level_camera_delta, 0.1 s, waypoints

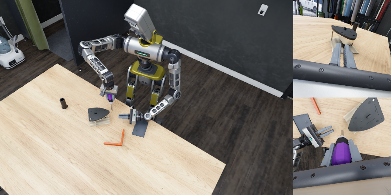R -190 1203 991, 1 100 -1, -98 1 18, 32. L -130 1390 975, -100 0 1, 1 0 100, 9. Base. Camera 2222, 4 76 64, 100 -5 0

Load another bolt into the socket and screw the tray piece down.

R463500523500500500469 L500498500500500501501 B500500500
